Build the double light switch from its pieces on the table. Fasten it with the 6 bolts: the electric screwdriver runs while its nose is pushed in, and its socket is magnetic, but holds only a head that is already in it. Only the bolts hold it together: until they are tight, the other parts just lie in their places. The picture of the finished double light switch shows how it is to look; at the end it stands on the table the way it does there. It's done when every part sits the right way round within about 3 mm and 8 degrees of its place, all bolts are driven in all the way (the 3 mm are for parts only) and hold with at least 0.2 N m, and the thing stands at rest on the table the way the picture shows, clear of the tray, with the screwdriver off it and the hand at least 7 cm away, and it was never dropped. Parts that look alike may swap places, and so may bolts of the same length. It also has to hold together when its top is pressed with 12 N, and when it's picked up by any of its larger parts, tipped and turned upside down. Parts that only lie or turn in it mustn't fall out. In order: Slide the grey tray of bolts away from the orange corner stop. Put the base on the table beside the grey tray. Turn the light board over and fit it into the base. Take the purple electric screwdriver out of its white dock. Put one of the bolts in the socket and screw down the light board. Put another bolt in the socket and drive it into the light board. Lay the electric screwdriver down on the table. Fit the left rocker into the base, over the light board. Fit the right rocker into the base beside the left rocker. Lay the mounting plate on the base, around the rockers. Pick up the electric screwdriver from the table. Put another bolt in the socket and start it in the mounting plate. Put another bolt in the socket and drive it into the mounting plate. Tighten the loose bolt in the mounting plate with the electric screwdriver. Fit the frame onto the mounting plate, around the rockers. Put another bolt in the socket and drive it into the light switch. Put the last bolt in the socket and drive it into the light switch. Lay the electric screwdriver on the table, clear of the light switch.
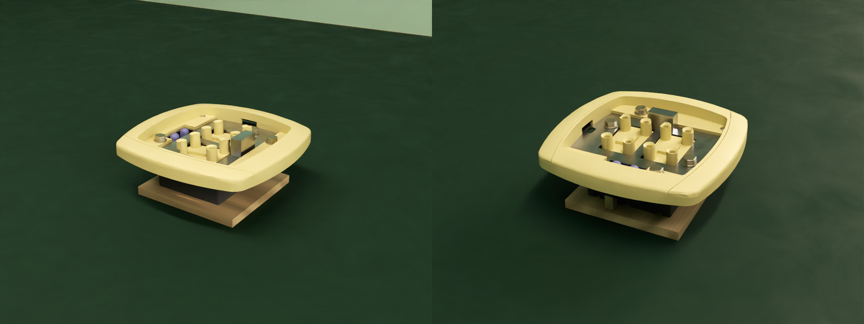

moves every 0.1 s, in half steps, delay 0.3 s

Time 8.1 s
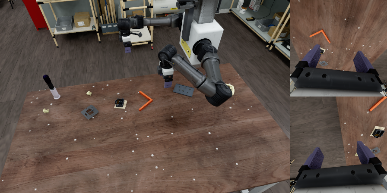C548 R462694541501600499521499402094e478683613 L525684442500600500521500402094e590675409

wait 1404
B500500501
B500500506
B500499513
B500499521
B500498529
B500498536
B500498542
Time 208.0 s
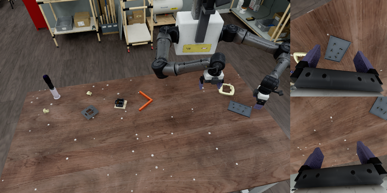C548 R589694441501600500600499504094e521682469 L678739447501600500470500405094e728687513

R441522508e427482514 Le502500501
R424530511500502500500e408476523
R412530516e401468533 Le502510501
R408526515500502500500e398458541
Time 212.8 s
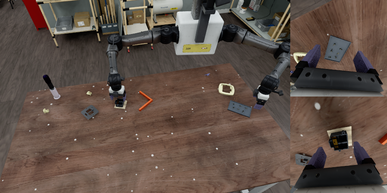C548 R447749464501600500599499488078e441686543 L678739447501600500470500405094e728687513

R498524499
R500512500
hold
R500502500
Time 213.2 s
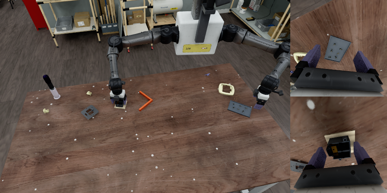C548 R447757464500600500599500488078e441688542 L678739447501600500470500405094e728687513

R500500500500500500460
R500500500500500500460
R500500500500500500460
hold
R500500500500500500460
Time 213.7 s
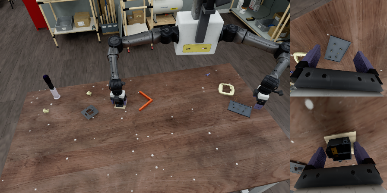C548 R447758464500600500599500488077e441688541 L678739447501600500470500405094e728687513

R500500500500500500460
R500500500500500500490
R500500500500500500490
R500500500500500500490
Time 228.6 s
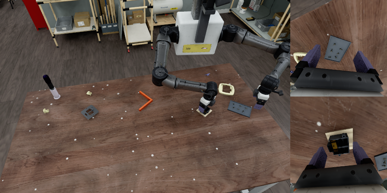C548 R597750448501600501574498567074e519700471 L678739447501600500470500405094e728687513

hold
hold
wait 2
B496500500
B486498500
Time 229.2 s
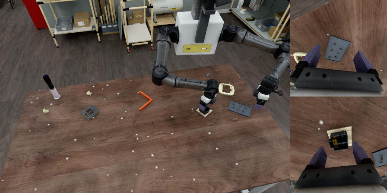C548 R597747448501600501574498567074e519699471 L678739447501600500470500405094e728687513

B474495500
B462493500
B452492500
B444491500
B439490500
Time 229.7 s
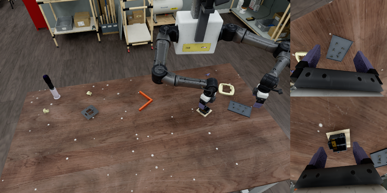C548 R595747454501600501574499567074e517699481 L676739454501600500470500405094e726687523

B437489500
B438489500
B441490500
B446491500
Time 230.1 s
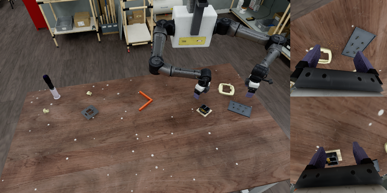C548 R590747480501600501574498567074e512699507 L672739479501600500470500405094e720687549

B454492500
B464493500
B476496500
B488498500
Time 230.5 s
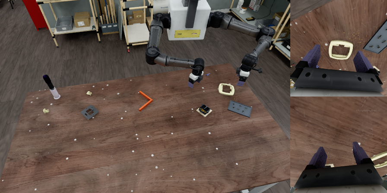C548 R585747506501600501574498567074e507699531 L666740505501600500470500405094e716687573

hold
hold
hold
hold
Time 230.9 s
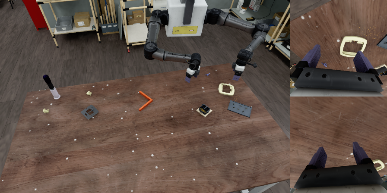C548 R583747515501600501574498567074e505699537 L664740514501600500470500405094e714687580

hold
hold
hold
hold
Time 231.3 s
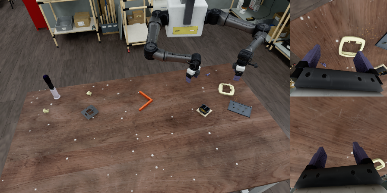C548 R583747514501600501574498567074e505699537 L664740513501600500470500405094e714687580

hold
hold
hold
hold
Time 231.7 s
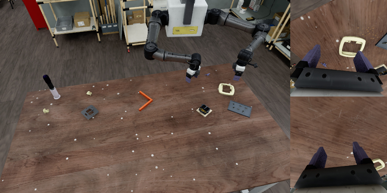C548 R583747514501600501574498567074e505699537 L664739513501600500470500405094e714687580

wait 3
L498500501500502500470
L484504512500510500500
L466508523500518500500
L445512538500530500500
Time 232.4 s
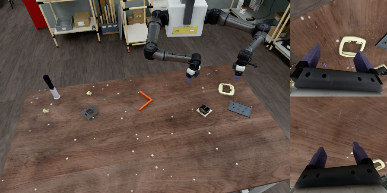C548 R583747514501600501574498567074e505699537 L664739513501600500469500405094e714687580

L427516550500540500500
L420518554500544500500
L420518554500544500500
L424518555502542501500
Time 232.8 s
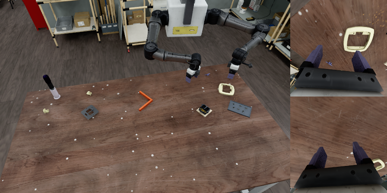C548 R583747514501600501574498567074e505699537 L653742522501600500449500414075e713688578

L424516555502542501500e475506470
L424516553500544500500
L427516550500542500500
L440514543502534501500
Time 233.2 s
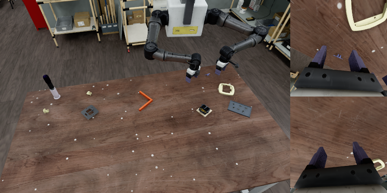C548 R583747514501600501574498567074e505699537 L635746534501600500424501435064e708691573

L456510531502524501500
L477504516499512502500
L493500504499504502500
hold
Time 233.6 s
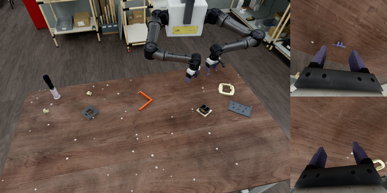C548 R583747514501600501574498567074e505699537 L622749544501600500410501457064e701694566

hold
hold
hold
hold
hold
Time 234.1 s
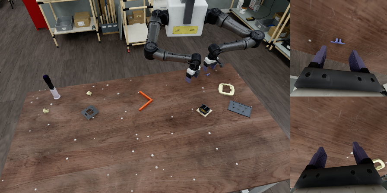C548 R583747514501600501574498567074e505699537 L621749544500600499409500458064e701694565

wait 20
L500504500
L500516500
L502528501
L502544501502498501500
L504552501
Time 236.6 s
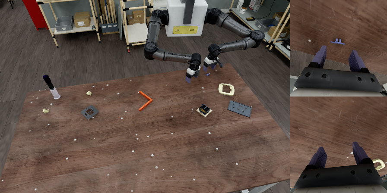C548 R583747514501600501574498567074e505699537 L621751544500600499409500458064e701695565

L504546501501500502500
L502534501
L502522501
L500512500
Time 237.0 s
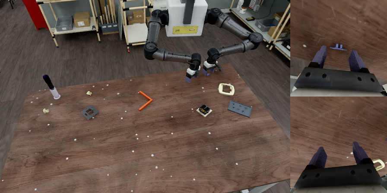C548 R583747514501600501574498567074e505699537 L622760544499600501409500457064e701700567

hold
L500502500
L500500500500500500460
L500500500500500500460
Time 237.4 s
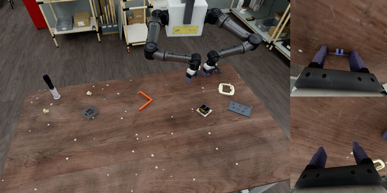C548 R583747514501600501574498567074e505699537 L622763544499600501409499458064e701702567

L500500500500500500460
hold
L500500500500500500460
L500500500500500500490
L500500500500500500490
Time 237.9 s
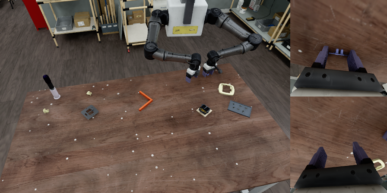C548 R583747514501600501574498567074e505699537 L622763544499600501409499458051e701702567

L500500500500500500490
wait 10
L500498500
L500488500
L500474500
L500452500e504470493
L500436500
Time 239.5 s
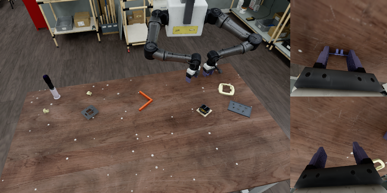C548 R583747514501600501574498567074e505699537 L622762544499600501409499458051e701701567

L501440498
L500456500
L500480500
hold
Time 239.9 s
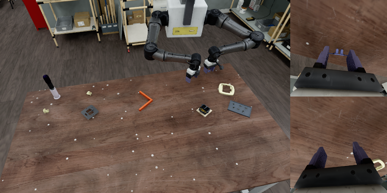C548 R583747514501600501574498567074e505700537 L622751544499600500409499458051e702695566

L500500500
hold
hold
hold
B505501500
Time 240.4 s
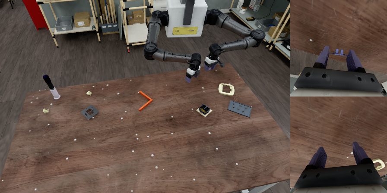C548 R583747514501600501574498567074e505700537 L622748544499600501409499458051e702693566

B515503500
B527505500
B539507499
B549508499
B556509500
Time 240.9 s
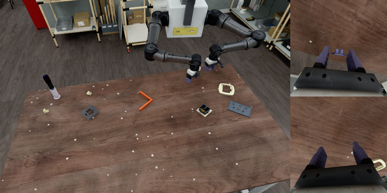C548 R585748507501600501574498567074e506700531 L624748537499600501409499458051e704693560

B561511500
B563511499
B562511499
B558511499
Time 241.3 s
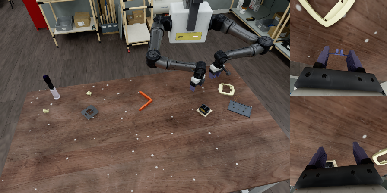C548 R589747485501600501574499567074e511700508 L628748515499600501409499458051e708693537

B553509500
B545507500
B535506500
B523505499
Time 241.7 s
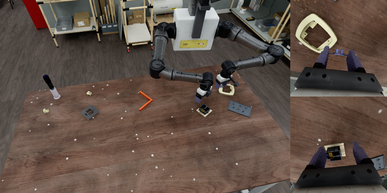C548 R594747458501600501575498567074e516700482 L633748488499600501409499458051e713693510

B511502500
hold
hold
hold
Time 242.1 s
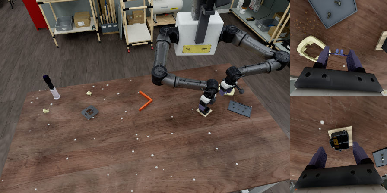C548 R597747447501600501575498567074e518700471 L636748477499600501409500458051e716693499

hold
L501498496
hold
hold
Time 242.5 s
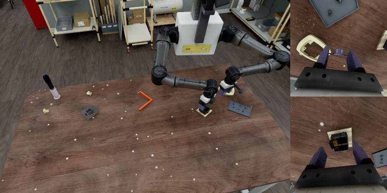C548 R596747448501600501575498567074e518700471 L635748478499600501409499458051e716693500

hold
hold
hold
hold
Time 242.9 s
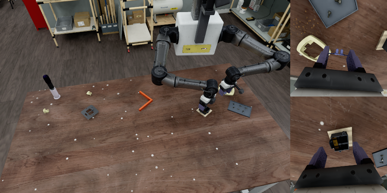C548 R596747448501600501575498567074e518700471 L635748478499600501409499458051e716693499

hold
hold
hold
hold
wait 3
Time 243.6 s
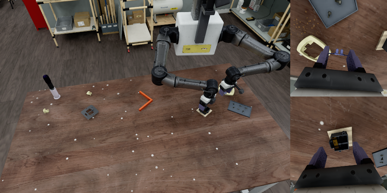C548 R596747448501600501575498567074e518700471 L635748478499600501409499458051e716693499

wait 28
Le497476495
Le496454491
Le493448490
Le491448489
Le488444490
Le486448490
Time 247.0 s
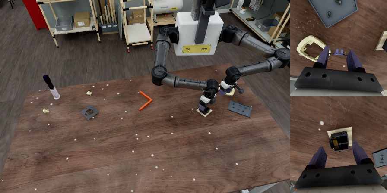C548 R596747448501600501575498567074e518700471 L635748478499600501409500458051e715686498

Le490462493
hold
hold
hold
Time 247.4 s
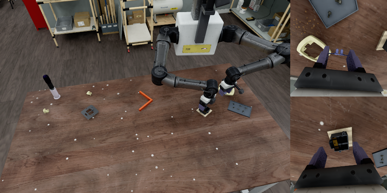C548 R596747448501600501575499567074e518699471 L635748478499600500409499458051e712675496

hold
hold
hold
hold
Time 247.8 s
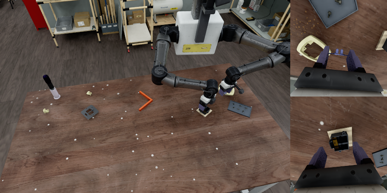C548 R596747448501600501575498567074e518699471 L635748478499600501409499458051e712675496

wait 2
R500498500499498498460
R497494503499494496460
R494486507496486491460
R493476508494474484500
R490468512492466477460
R489462516491462472460
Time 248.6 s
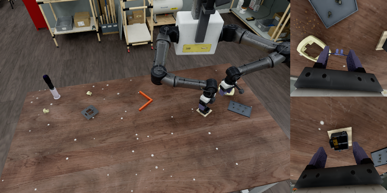C548 R596746449505600500571497571068e516699472 L635748478499600501409499458051e712675496

R489458518490458470467 L495500496497500503500
R491456518490456470500 L487500488496500507500
R489458518490458470500 L472500475489500518500
R488458519492458471500 L454498459479502529500
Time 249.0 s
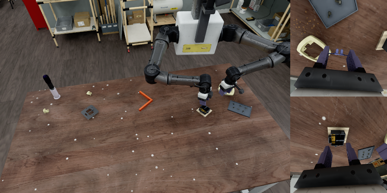C548 R593738452525597497547490588032e504699475 L635748478498600500409498458051e712675496

R488458519489458472500 L436496448472502540500
R488456519489458472500 L424490438467504549500
R486456521490456470500 L420482437465508554500
R486458521490456470500 L421472442463512556500
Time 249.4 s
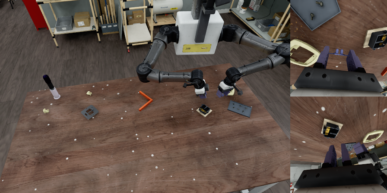C548 R591728456546589501514491599017e493700479 L625747470478597487412475461051e712679496

R488458521490458470500e472508519 L423464450461516555500
R488456521492458471500 L428456460463520554500
R486454521490456470500 L433450472464524552500
R486456521490456470500 L442444485464528552500
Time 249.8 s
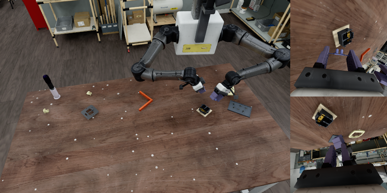C548 R588719460562577513480500598017e485702484 L608741458441574467428434480051e713689496

R488460521491460472500 L450442500465532550500
R488464519493464475500 L459442513468534547500
R489470516494470479500 L466446523468538545500
R491480510496480486500 L475450536469542543500e481470480
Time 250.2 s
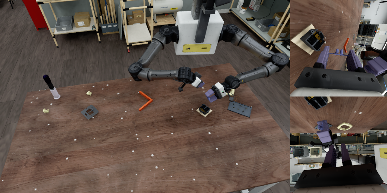C548 R585709465571564529452514587017e483706487 L596730455413537468457410513051e711695496

R494490505498490493500 L486456548472544540500
L497464562474548538500
L506472564478548533500
L512480558481546528500e482490484
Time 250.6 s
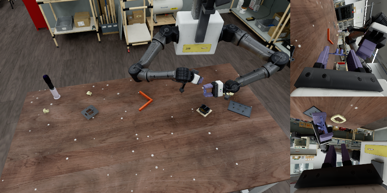C548 R583704467573557538441523577017e483708488 L591719462400502493495409541051e708690492

Re499496498 L511486547485538523500
L509492532490524514500
L505494518496512507500
L502498507499506504500
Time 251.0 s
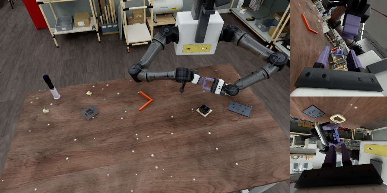C548 R583705467572557539441523577017e483708487 L594715475405482527530418550051e705689490

hold
hold
hold
hold
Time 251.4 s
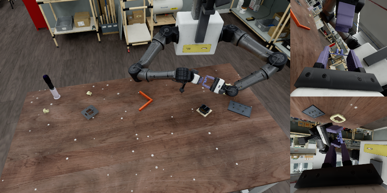C548 R583705467573557538441523577017e482707487 L595714477408479533536421549051e704689489

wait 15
R502500501
R509506505
R518514509
R529524515499500498500
R536532519
